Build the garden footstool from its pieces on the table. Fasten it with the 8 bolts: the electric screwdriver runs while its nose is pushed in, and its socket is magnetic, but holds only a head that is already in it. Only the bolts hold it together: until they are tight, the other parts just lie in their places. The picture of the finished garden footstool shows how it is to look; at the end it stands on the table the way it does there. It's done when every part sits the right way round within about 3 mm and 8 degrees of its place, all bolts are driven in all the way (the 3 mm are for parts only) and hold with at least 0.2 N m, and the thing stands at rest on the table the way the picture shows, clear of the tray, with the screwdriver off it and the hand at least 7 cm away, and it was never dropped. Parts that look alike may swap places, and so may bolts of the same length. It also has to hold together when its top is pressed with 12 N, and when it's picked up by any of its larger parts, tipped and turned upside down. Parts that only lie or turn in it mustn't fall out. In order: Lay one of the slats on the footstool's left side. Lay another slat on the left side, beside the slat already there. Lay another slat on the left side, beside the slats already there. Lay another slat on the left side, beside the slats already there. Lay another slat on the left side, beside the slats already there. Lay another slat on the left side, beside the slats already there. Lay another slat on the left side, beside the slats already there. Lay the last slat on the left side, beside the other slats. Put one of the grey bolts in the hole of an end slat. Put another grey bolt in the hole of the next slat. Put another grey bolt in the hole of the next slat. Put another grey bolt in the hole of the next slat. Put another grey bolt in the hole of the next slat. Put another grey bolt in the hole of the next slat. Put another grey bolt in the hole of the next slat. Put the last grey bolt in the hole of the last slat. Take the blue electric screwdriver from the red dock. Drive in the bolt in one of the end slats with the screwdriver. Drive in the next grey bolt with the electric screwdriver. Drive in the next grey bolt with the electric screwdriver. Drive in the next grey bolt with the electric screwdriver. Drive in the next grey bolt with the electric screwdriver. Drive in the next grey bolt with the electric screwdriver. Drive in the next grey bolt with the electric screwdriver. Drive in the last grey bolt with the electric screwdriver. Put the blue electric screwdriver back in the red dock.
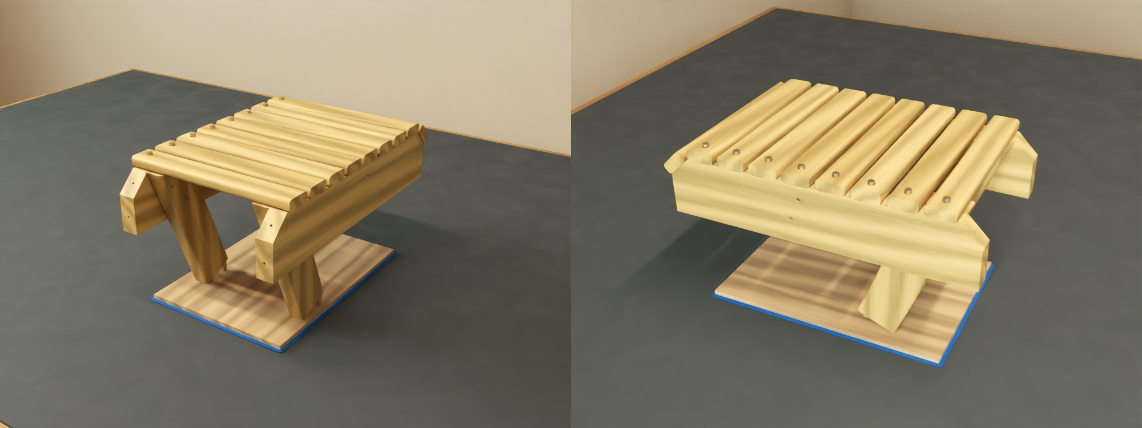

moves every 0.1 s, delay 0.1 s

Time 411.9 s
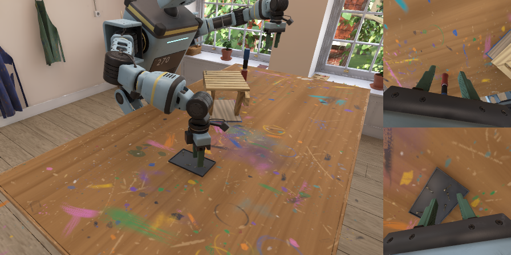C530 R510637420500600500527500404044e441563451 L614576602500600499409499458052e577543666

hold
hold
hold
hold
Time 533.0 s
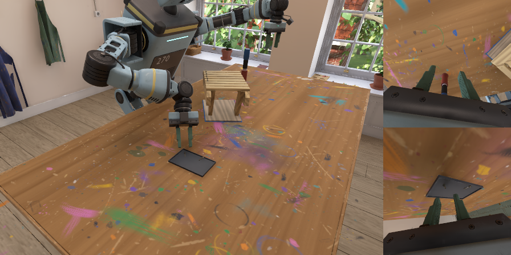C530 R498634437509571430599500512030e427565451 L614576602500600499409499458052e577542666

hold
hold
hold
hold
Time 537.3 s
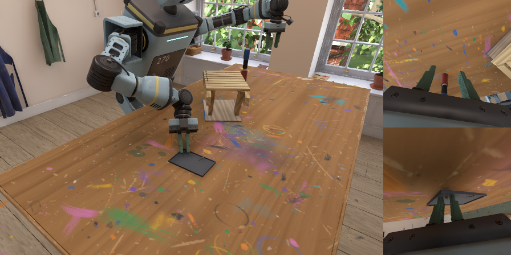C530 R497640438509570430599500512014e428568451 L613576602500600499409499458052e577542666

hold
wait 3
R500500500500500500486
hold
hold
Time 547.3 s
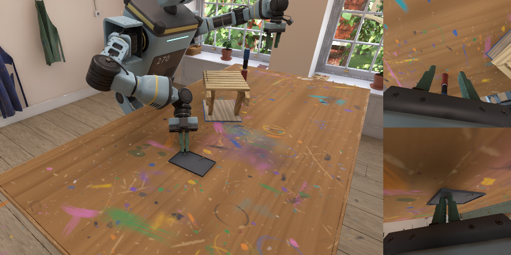C530 R497638438509571431599499512006e427567451 L614576602500600499409499458052e577542666

R508469521512501499500
R510465528518501499500
R511464533522502499500e499480499
R511464536525502498500
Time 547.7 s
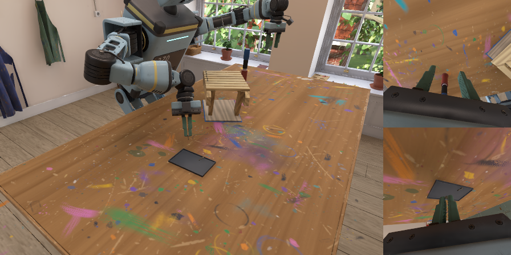C530 R501623450510586450599494509006e426560450 L614576602500600499409499458052e577542666

R511464538527502498500
R511466539528503499500
R513466541529503500500
R514468543529502500500
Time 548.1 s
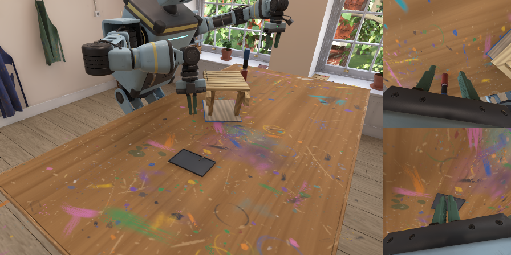C530 R506608467510599487599490502006e427555450 L613576602500600499409499458052e577542666

R515468544529502500500e513492500
R515471546529503501500
R516476548528503502500
R517481550527503502500
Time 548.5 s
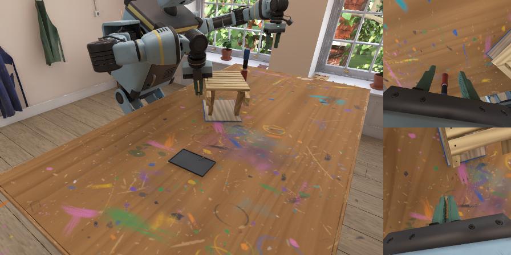C530 R512595487509596528600492495006e434553450 L614575602500600499409499458052e577543666

R518487552525502502500
R516492548521502502500
R514497540517501502500e518508503
R511501530512501501500
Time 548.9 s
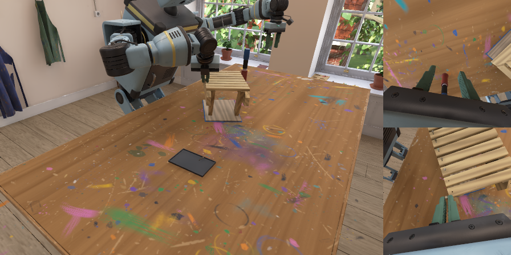C530 R519591507507582557600498491006e443557452 L614576602500600499409499458052e577542666

R509504521508501501500
R506507514
R503506509
R501507505
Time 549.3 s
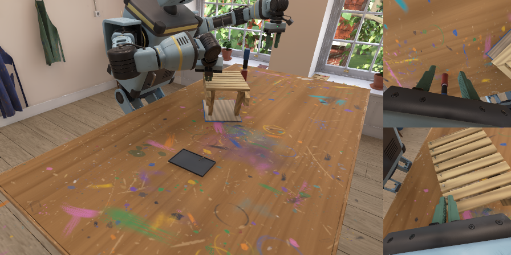C530 R522593514506578562600500490006e447559452 L614576602500600499409499458052e577542666

R501506502
R500504501
hold
hold
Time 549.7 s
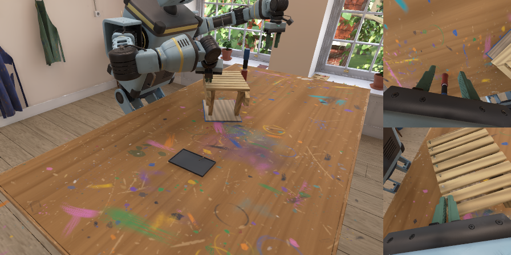C530 R522595515507578562599500490006e447560453 L614576602500600499409499458052e577542666

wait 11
R500501500
R500502501
R500503501
R500502500
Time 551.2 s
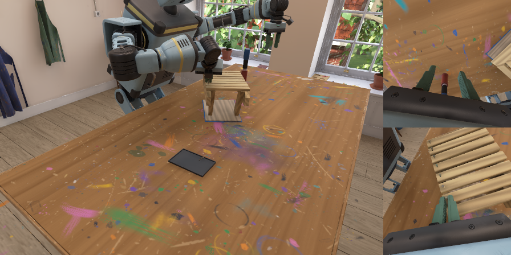C530 R522595515507578562599500490006e447560453 L614576602500600499409499458052e577542666

R500502499
hold
R500502500
hold
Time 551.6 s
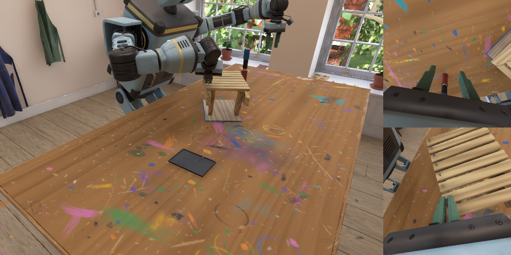C530 R522596515507578562599500490006e447560452 L614576602500600499409499458052e577542666

R500501501
R500502500
R500503500
R499503500
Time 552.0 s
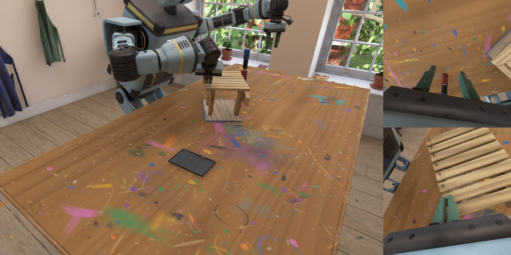C530 R522597515506578562600500490006e447561453 L614576602500600499409499458052e577542666

R499502500
R500502500
R500502500
hold
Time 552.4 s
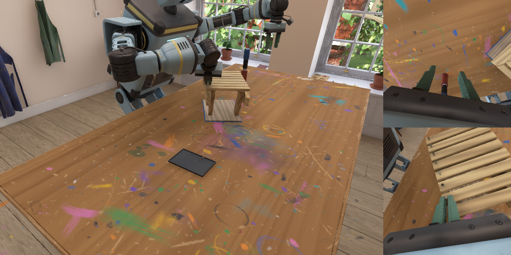C530 R521598515507578562599500490006e447561452 L614576602500600499409499458052e577542666

hold
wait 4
R500500500500501500514
R500500500500501500509
hold
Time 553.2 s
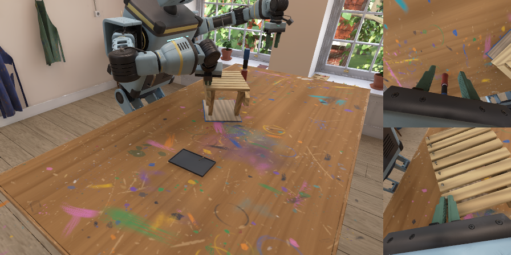C530 R521598515507578562599500489017e446561452 L614576602500600499409499458052e577542666

hold
R500499500
R501497500
R501495500
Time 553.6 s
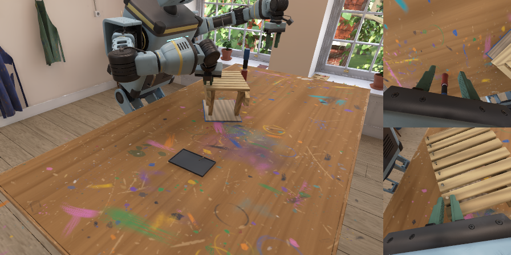C530 R521598515507578562599500489015e446561452 L614576602500600499409499458052e577542666

R500493500
R500491499
R500491500
R500493500
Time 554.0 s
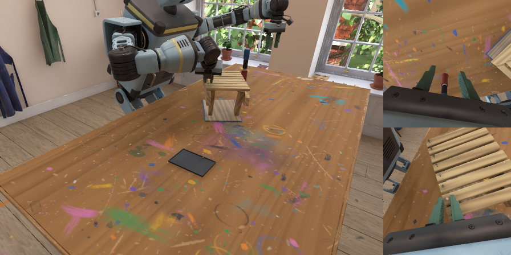C530 R522594515507578562599500489015e447559452 L614576602500600499409499458052e577542666

R499496500
hold
R500500500
hold
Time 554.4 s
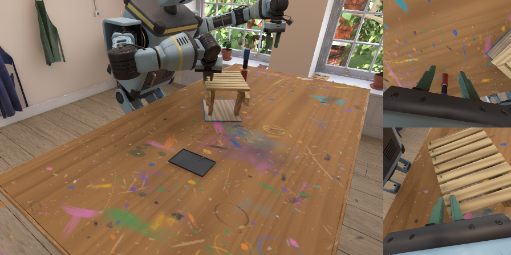C530 R521593515507578562599500489015e447559452 L614576602500600499409499458052e577542666

hold
hold
hold
hold
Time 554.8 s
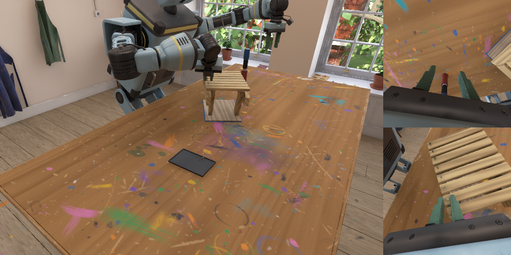C530 R522593515507578562599500489015e447559452 L614576602500600499409499458052e577542666

hold
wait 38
R500499499
R499495493500500501500
R499490484499501502529
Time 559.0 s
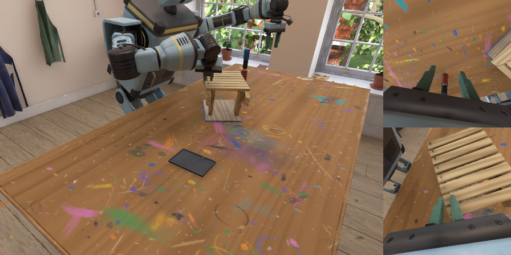C530 R521593514507578562599500489015e446559452 L614576602500600499409499458052e577542666

R497493470496504504500
R496500458493507505500
R495510451491509507500
R494518450490511508500
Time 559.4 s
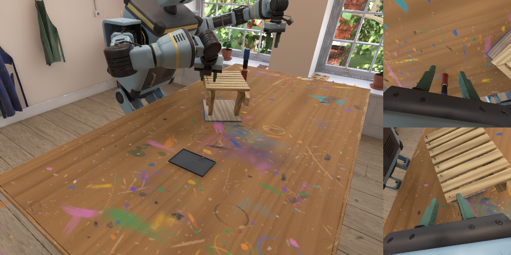C530 R520591500506583556598505482044e442556451 L614576602500600499409499458052e577542666

R494523450489512508500e490496498
R494526450488513508500 Le500500500
R493526451487514508500
R493526453487514507500
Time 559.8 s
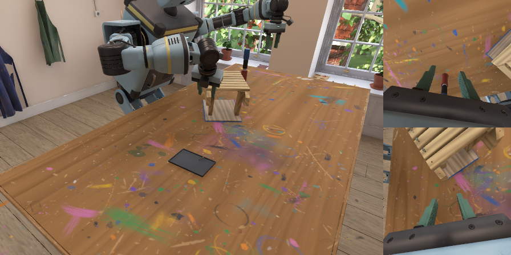C530 R518601478505591540592512462044e438554451 L614575602500600499409499458052e577542666

R492531454487514506500
R493529454487515505500
R494530454487515505500
R495530455488514504500
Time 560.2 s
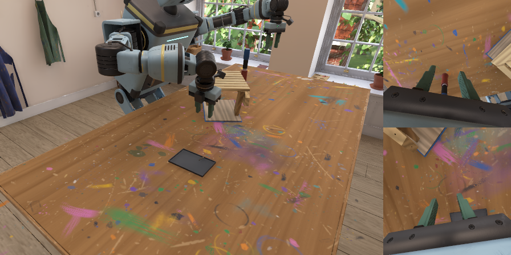C530 R515614457503598521580511441044e437557451 L614576602500600499409499458052e577542666

R495530456489513503500
R494530456489512502500
R495529461490510501500
R496528469493508501500
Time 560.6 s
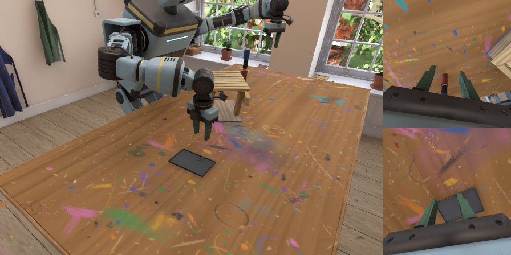C530 R512627438501600505566503425044e438561451 L614576602500600499409499458052e577542666

R498524480496504500500
R499519489
R500510495
hold
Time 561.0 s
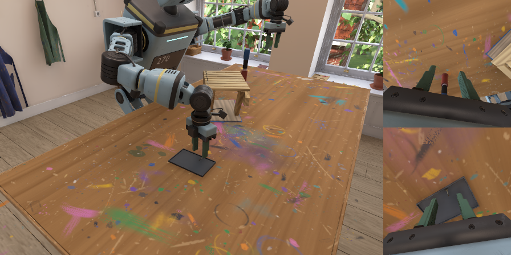C530 R511637430501600500562500422044e439564451 L614576602500600499409499458052e577542666

hold
hold
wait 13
R500500500500500500465
hold
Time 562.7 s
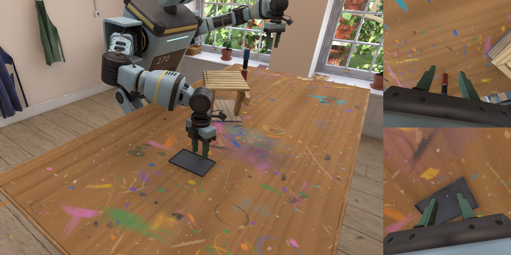C530 R511637430501600500562499422044e439564451 L614576602500600499409499458052e577542666

hold
hold
hold
hold
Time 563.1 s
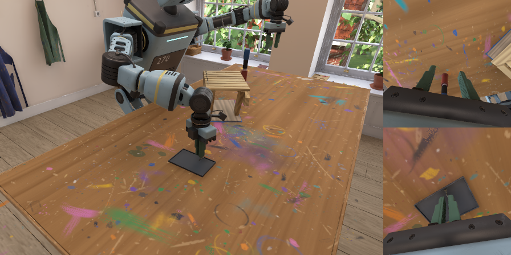C530 R511637430501600500562499422009e439564451 L614576602500600499409499458052e577542666

R500501500
R501503500
R501505501500499500500
R501506501
R500506500
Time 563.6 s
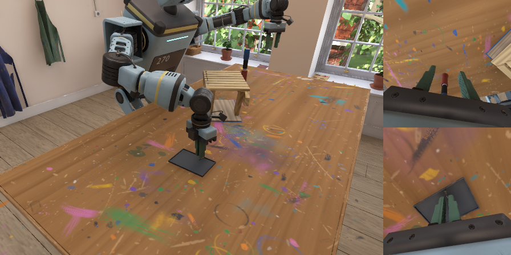C530 R512638430501600500563499422009e440565451 L614576602500600499409499458052e577542666

R500505499
R500504500
R500504500
R500504500
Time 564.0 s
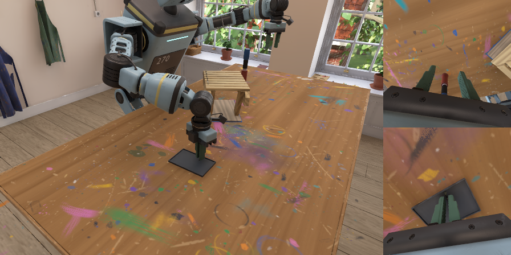C530 R512640430501600500563499422009e440566452 L614576602500600499409499458052e577542666

R500504500
R500504500
R499504500
R499503500
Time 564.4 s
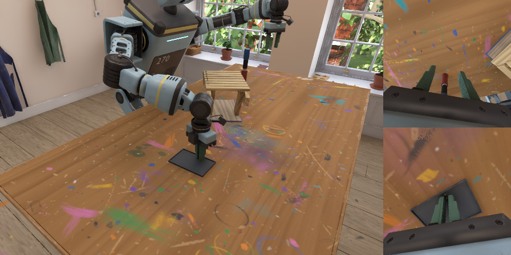C530 R512642430501600500563499422009e440566452 L614576602500600499409499458052e577542666

R500503500
R500505500
R500500500
hold
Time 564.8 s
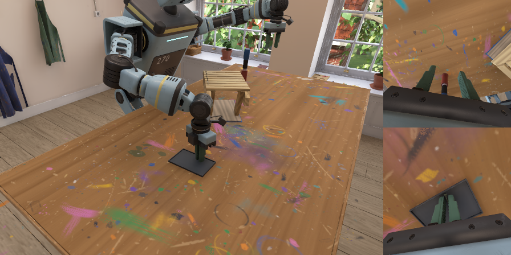C530 R512642430501600500563499422009e440567452 L613576602500600499409499458052e577542666

hold
hold
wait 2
R500500500500500500492
hold
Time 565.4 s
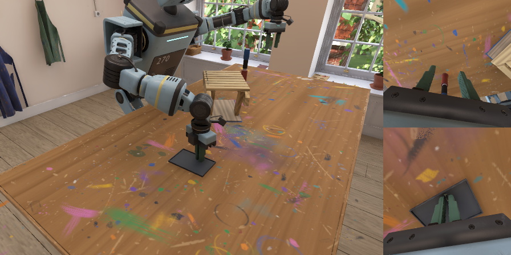C530 R512642430501600500563499422009e440567452 L614576602500600499409499458052e577542666

hold
hold
hold
hold
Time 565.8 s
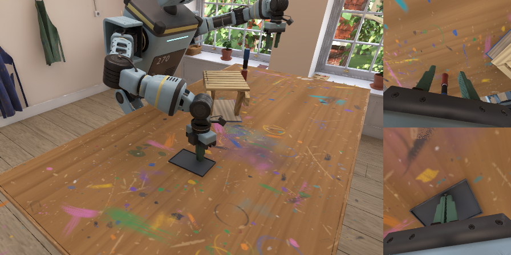C530 R512642430501600500563499422002e440567452 L614576602500600499409499458052e577542666

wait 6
R500499500
R501497500
R501495500
R501495500
R499496499
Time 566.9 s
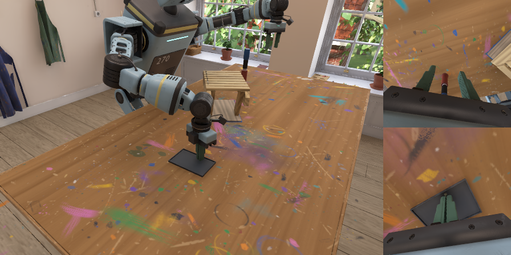C530 R512641430501600500563499422002e440566452 L614576602500600499409499458052e577542666

R497497496
R495498494
R494500494500501501500
R496502496
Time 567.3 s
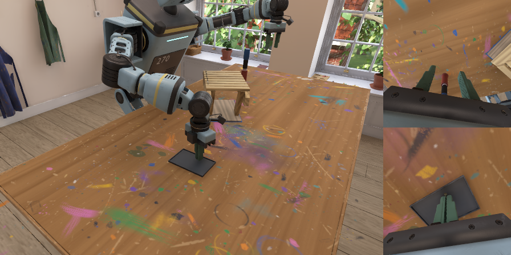C530 R510640428501600500563499422002e439566451 L614576602500600499409499458052e577542666

R498504498
R500505500
R500504500
R500503500
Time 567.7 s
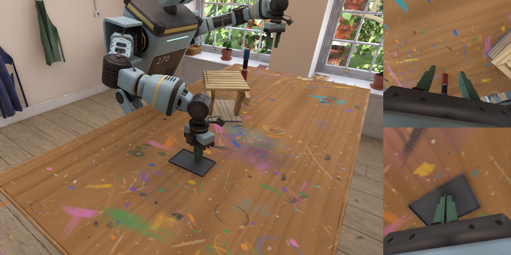C530 R510641427500600500563500422002e439566451 L614576602500600499409499458052e577542666

hold
R500501500
hold
R500501500500500500514
R500500500500500500508
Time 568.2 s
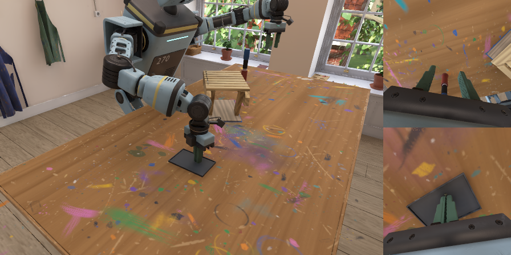C530 R510642427500600500563500422007e439567452 L614576602500600499409499458052e577542666

R500500500
hold
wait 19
R500498500499500501500
R500491500497500503500
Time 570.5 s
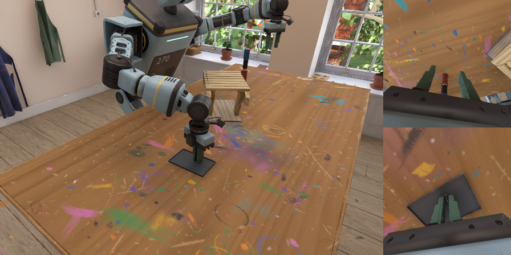C530 R510642427500600499562500422010e440566452 L614576602500600499409499458052e577542666

R500486500494500507500
R500487500487500516500
R500489500482500523520
R500489499480500526500
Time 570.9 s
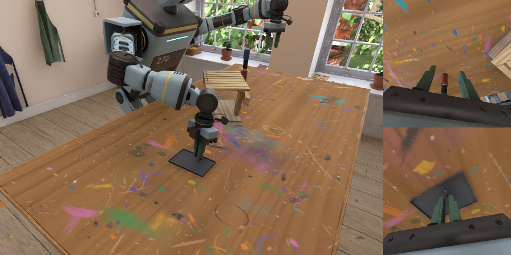C530 R510636427479596482563499422011e449563453 L613576602500600499409500458052e577542666

R500490500480500526500
R502492502480500525500
R504497503483500522500
R504506503490500513500
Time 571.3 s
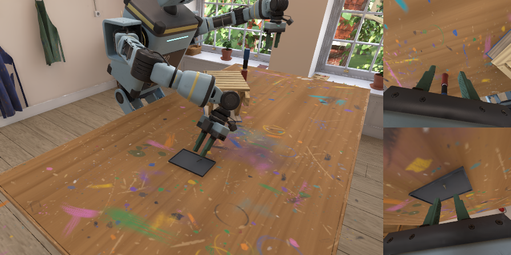C530 R510634428448574458563500422030e468564461 L614576602500600499409500458052e577542666

R502512502
R500509500
hold
hold
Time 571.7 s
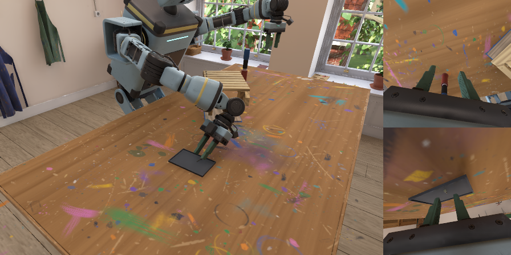C530 R511637428445571456563500422030e471567463 L613576602500600499409500458052e577542666

hold
hold
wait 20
R500500500500500500484
hold
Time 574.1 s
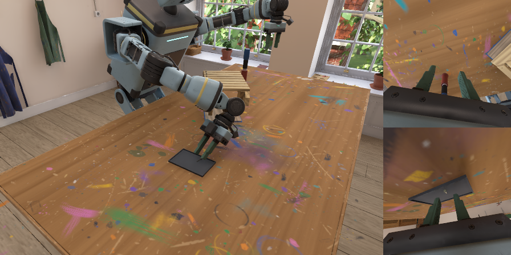C530 R511637428445571456563500422030e471567463 L614576602500600499409499458052e577542666

hold
hold
hold
R501501501500499500500
R502503502500498499500
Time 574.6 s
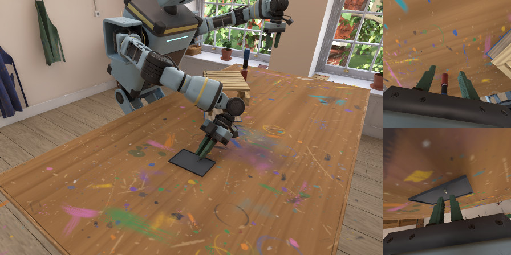C530 R511637428445571455563500422014e471567463 L614576602500600499409499458052e577542666

R502504501
R500504500500499500500
R500505500
R500505500
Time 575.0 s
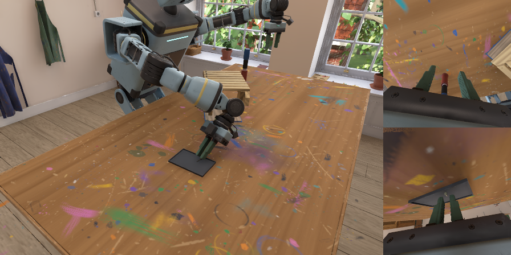C530 R511639429447571454565500424014e471568463 L614576602500600499409499458052e577542666

R500504500
R500503500
R500504500
R500504500
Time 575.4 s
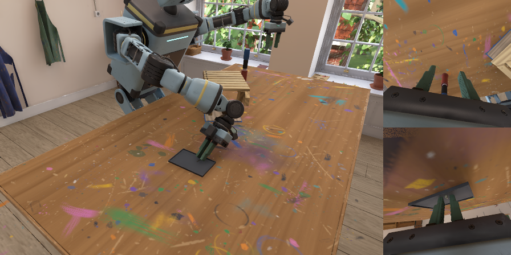C530 R511641429446571454565500424014e472569464 L614576602500600499409499458052e577542666

R500504500
R500500500
hold
hold
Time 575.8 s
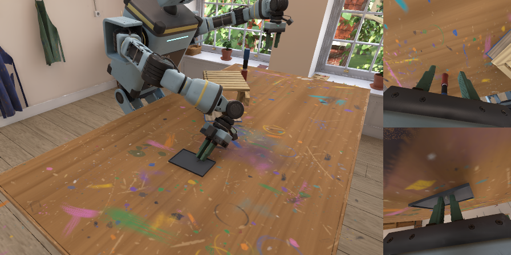C530 R511641429446571454565500424014e472569464 L614576602500600499409499458052e577542666

hold
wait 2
R500500500500500500486
hold
hold
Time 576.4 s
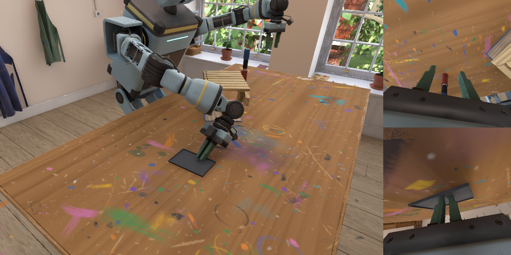C530 R511641429446571454565500424007e472569464 L614576602500600499409499458052e577542666

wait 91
R500496501
R501488504501500500500
R501480510505499500500
R502475520512498499500
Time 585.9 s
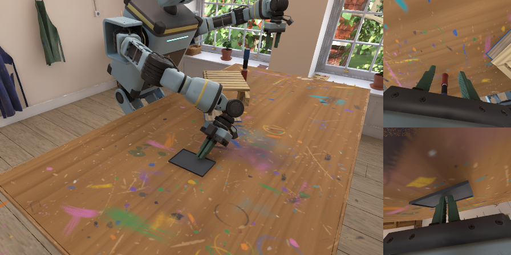C530 R512637430447572455565501424006e470566462 L614576602500600499409499458052e577542666

R504472529518497497500
R504469535523495496500
R505469538526493494500e484476492
R506470540528492492500
